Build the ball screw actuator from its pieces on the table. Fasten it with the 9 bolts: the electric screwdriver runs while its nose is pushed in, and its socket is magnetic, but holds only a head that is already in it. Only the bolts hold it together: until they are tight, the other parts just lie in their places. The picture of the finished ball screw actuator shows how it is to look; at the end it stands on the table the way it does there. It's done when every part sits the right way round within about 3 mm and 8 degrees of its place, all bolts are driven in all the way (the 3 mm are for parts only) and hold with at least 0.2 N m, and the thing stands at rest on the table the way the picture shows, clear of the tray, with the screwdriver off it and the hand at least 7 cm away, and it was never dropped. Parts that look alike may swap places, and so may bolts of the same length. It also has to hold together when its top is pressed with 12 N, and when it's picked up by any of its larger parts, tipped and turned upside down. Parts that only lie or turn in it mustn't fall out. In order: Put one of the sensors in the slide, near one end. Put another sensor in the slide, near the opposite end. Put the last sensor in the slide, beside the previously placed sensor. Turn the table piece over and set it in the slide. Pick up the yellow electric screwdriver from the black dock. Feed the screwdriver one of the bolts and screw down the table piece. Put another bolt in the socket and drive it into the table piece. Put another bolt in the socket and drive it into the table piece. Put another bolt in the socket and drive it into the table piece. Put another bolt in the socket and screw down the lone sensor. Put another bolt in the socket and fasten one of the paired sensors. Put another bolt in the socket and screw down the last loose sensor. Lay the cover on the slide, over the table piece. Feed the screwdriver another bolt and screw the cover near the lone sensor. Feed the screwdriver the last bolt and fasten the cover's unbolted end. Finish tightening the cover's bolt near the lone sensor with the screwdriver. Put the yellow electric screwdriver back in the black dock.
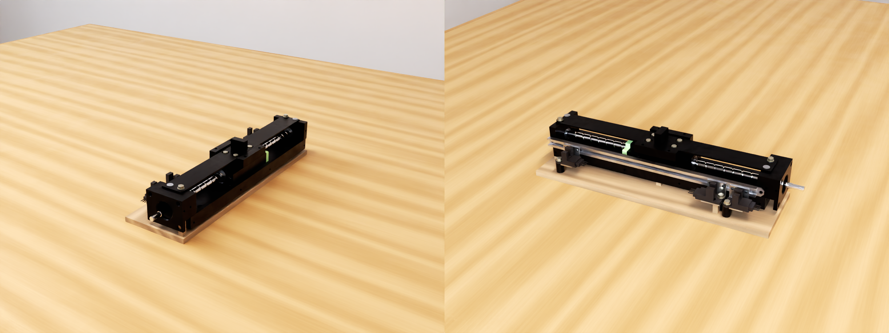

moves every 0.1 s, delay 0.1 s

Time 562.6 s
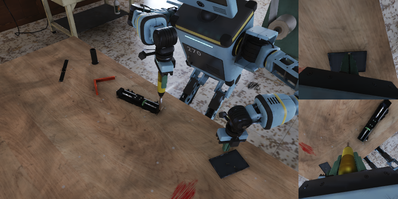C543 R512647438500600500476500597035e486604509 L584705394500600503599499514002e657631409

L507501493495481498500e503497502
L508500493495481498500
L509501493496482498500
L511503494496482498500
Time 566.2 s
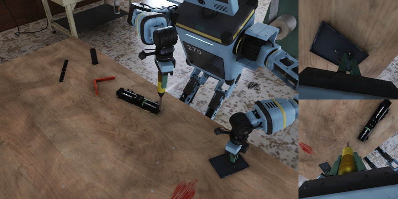C543 R513647438500600500476500597035e485602510 L593714388511599491569499572010e658633409

L500492500
L500495501
L500498500
hold
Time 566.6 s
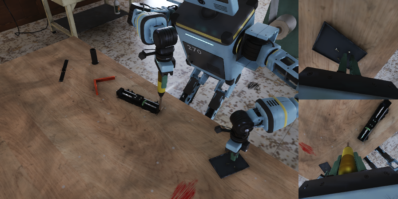C543 R513647438500600500476500597035e485602510 L593711388510599491569500572010e659633409

L500500500
hold
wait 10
L500502500
L501505499
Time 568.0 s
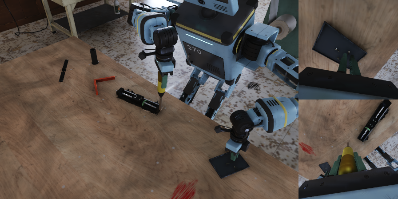C543 R513647438500600500476500597035e485602510 L593711388511599491569499572010e659633409

L502506498
L501506499
L501505500
L501504500
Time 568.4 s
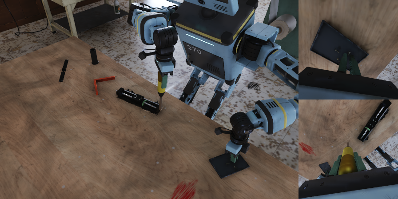C543 R513647438500600500476500597035e485602510 L593713387511599491569499572010e658633409

L501503500
hold
L500501500500500500490
hold
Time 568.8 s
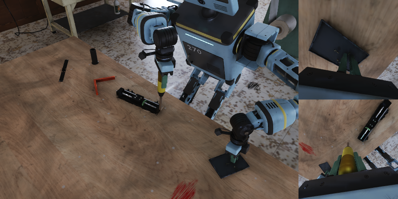C543 R513647438500600500476500597035e485602510 L593714387510599491569500572009e658634409

hold
hold
hold
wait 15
L500497501
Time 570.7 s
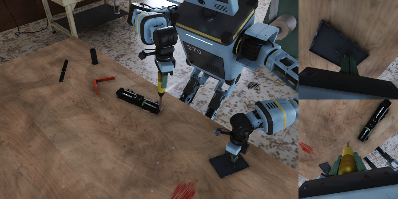C543 R513647438500600500476500597035e485602510 L593714387510599491569500572002e658634409

L498489501
L490481505502499502500
L476480514505497505500
L466482521507496507500
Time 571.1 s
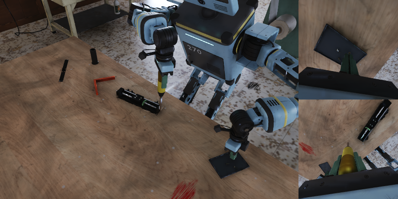C543 R513647438500600500476500597035e485602510 L590709389508599493568500573002e658633409

L460484526508497509500e484495494
L458485528509497511500
L455485528510496513500
L454487529512496514500
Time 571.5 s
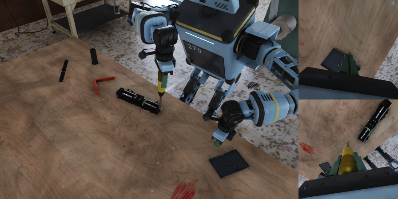C543 R513647438500600500476500597035e486601510 L572701400494600506564500577002e652631407

L454487529513496516500e488501496
L454490529514495519500
L452492528515495522500
L451493528516496523500
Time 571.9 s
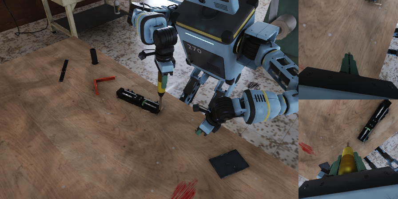C543 R512647438500600500476500597035e485602510 L552697413468592524559500581002e646633405

L453494529517496524500e492516499
L455495529516495525500
L455496529515496525500
L456497528515496525500
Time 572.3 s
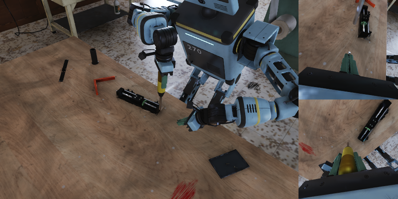C543 R512647438500600500476500597035e485602510 L531694426437567540554499584002e642640404

L459499524514496523500
L466500519511496520500
L476499513507496514500
L487499508504498509500
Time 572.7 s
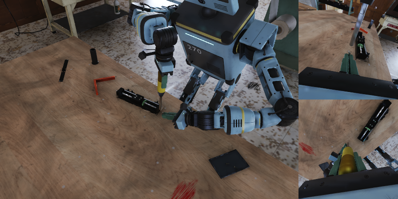C543 R512647438500600500476500597035e485602510 L514693436419535547550499587002e635657407

L494500504
hold
L500500500
hold
hold
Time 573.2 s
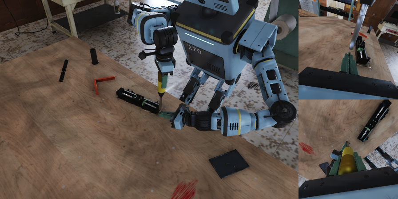C543 R513647438500600500476500597035e485602510 L512693438417530546549500587002e633663409

hold
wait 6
R501499501500497500500
R503499502500489500500
R504499503500483500500
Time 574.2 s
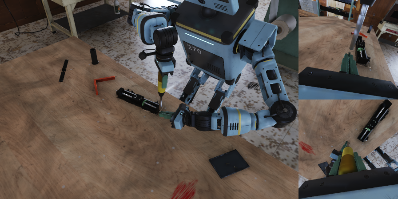C543 R513647438500600500472500596035e485602510 L512693438417530547549500587002e633663409

R504499502500483500500
R502500501500487500500
R501500501
hold
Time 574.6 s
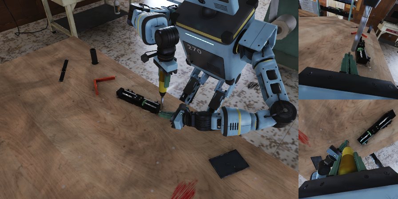C543 R514648439500600500452500588035e485603510 L512693438417530547549500587002e634663409

R500498500500500500500
hold
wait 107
R500500500
R497503498
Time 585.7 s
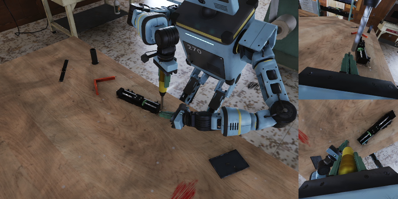C543 R514648439500600500452500588035e485603510 L512693438417530547549500587002e633663409

R494506497
R496505497
R498503499
R500502500 L501499500
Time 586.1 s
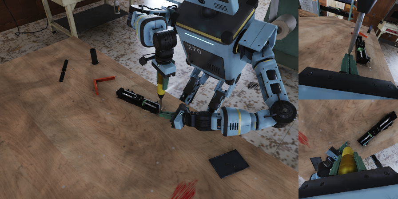C543 R512650438500600500452500588035e485604509 L512693438417530547549500587002e633663409

hold
R501499500
hold
R502499501
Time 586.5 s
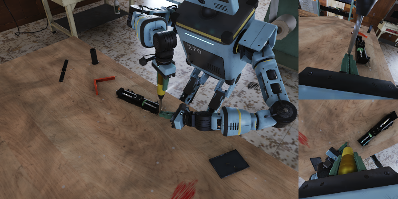C543 R512651438500600500452500588035e485605509 L512693437417530546549500587002e634663409

hold
hold
R499500500
hold
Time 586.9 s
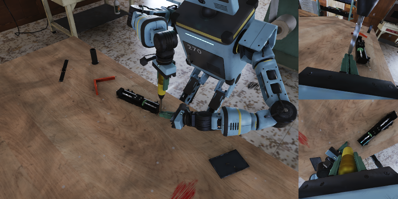C543 R513651438499600500452500588035e485605509 L512693437417530547549500587002e634663409

hold
R500499500500503500500
R500500500500507500500
R500500500500509500500
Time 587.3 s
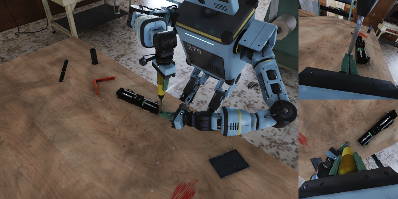C543 R513651438500600500455500589035e484605509 L512693437417530546549500587002e634663409

R500500500500511500500
R500499500500513500500
R500499500500513500500
R500499500500512500500
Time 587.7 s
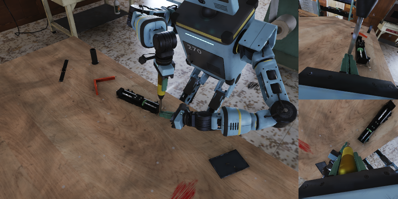C543 R512651438500600500471500596035e485604509 L512693437417530547549500587002e634663409

R500499501500510500500
R500499501500502500500
R500499500500494500500
R500499500500490501500 L500500500
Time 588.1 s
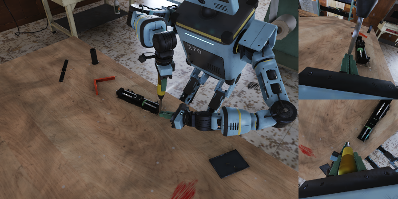C543 R512651438500600500479500598035e484604510 L512693438417530546549500587002e634663409

R500499501500489501500
R500499501500492500500
R499499501500495500500
hold
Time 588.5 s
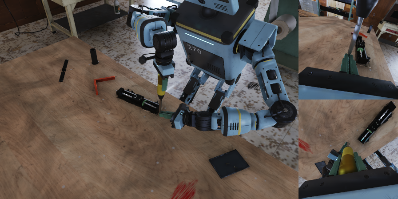C543 R512651438500600500466500594035e484605510 L512693438417530546549500587002e634663409

hold
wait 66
L500500500500500500515
L500500500500500500509
hold
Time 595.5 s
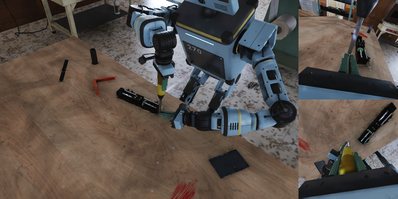C543 R512651438500600500465500594035e484605510 L512693437417530546549500587013e634663409

hold
hold
L506501498500500499500
L516503495499502497500
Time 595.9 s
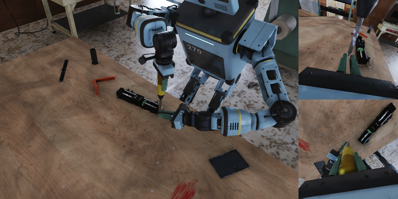C543 R512651438500600500465500594035e484605510 L512693437417530547549500587011e634663409

R498496504500499500500 L528502493494507491500e514476492
R494493510 L540499491488514483500
R486494520500499500500 L547496489483518477500
R478498530500499500500 L551496488479519475500
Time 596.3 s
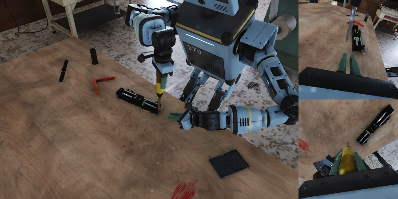C543 R510650441500600500464500593035e482604511 L526693434431550553561500579011e639653406

R473501537500498500500 L553496487477520476500
R471502540 L555496485475520477500
R472501540501498500500 L555496484473520480500
R473501540501498500500 L555495483472521482500e509477500
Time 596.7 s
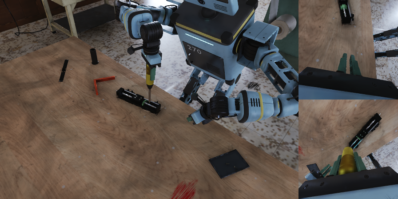C543 R498651457499600499462500593035e469604525 L550692428469585542581500558011e643638404

R473502541500498500500e477502542 L551494483473519484500
R472502541500498500500 L544493484474517487500
R473501540500498500500 L533492487479514491500
R474505540501498499500 L523496492486509494500
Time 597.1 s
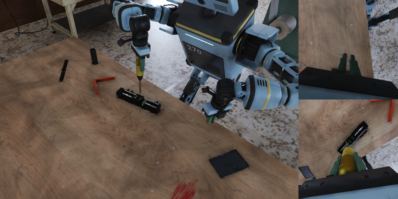C543 R486652475499600499459501591035e458606544 L570689421496599510594501534011e648630405

R474504539 L512497495492505497500
R475505539501498500500 L504499498
R478509534e494507538
R483514525500499500500
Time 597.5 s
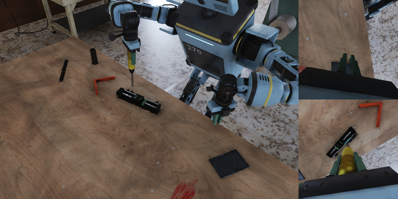C543 R475655492500600500457500590035e452610563 L575688419500600500596500528011e651629406

R490516514
R496518505
R499517501
R500514501
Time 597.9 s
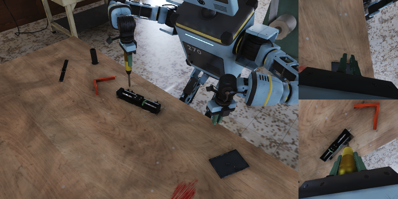C543 R471663498500600500456500590035e451614572 L575688419500600500596500528011e651629406

R501508501
hold
R500499500
hold
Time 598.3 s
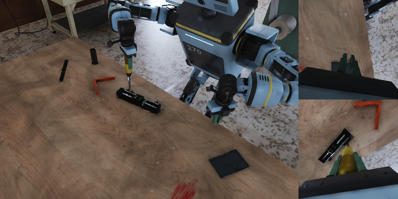C543 R471666498500600500456500590035e450616572 L575688419500600500596500528011e651629406

hold
hold
hold
hold
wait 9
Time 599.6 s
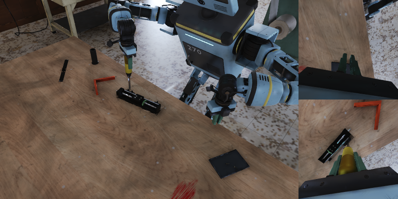C543 R471666498500600500456500590035e450616572 L575688419500600500596500528011e651629406

hold
hold
hold
hold
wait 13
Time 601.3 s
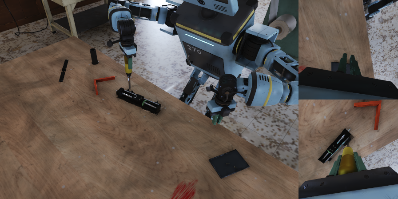C543 R471666498500600500456500590035e450616572 L575688419500600500596500528011e651629406

R500500500
R499502500
R499504500
R498504500
R498503500
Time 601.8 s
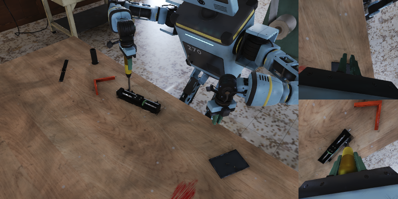C543 R471668498500600500456500590035e450617572 L575688419500600500596500528011e651629406

R499502499
R500501499
R500500499
hold
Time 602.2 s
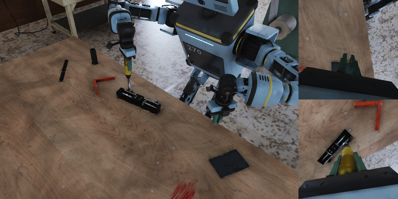C543 R470669498500600500456500590035e450618572 L575688419500600500596500528011e651629406

R501500500
R502500501
hold
R500500501
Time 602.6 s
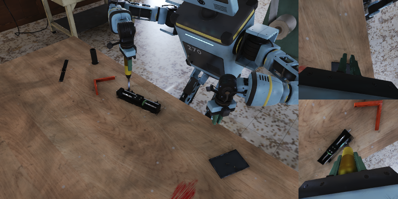C543 R470669498499600500456500590035e450618572 L575688419500600500596500528011e651629406

R499500501
R499500500
R500499498
R501499497
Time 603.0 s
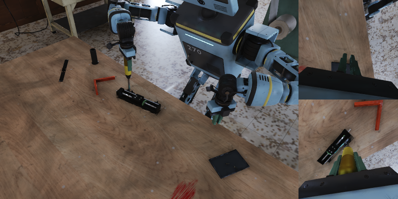C543 R470669498500600500456500590035e450618573 L575688419500600500596500528011e651629406

R502499498
R502498501
R500498503
hold
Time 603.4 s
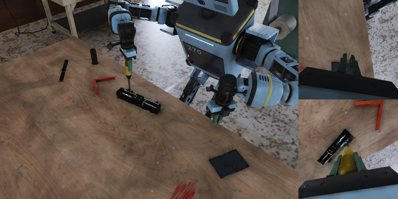C543 R471669498500600500456500590035e450618572 L575688419500600500596500528011e651629406

R498499500
hold
R501499499
R502499499
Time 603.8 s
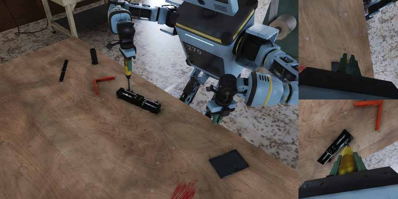C543 R470669498500600500456500590035e450618572 L575688419500600500596500528011e651629406

R501499500
hold
hold
R500500501
hold
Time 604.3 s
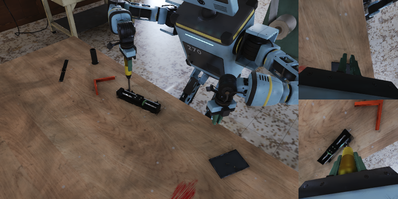C543 R471669498500600500456500590035e450618572 L575688419500600500596500528011e651629406

R500500501
hold
R501499499
R500500499
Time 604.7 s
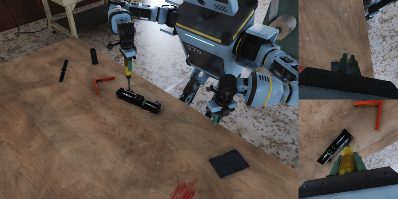C543 R470670498500600500456500590035e450618573 L575688419500600500596500528011e651629406

R500500500
R500500501
R500500500
hold
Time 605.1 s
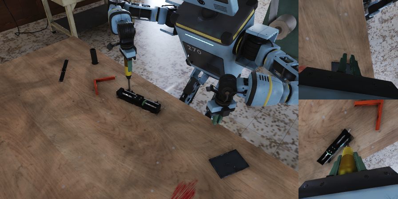C543 R470670498500600500456500590035e450619572 L575688419500600500596500528011e651629406

R501500499
hold
hold
R500499501
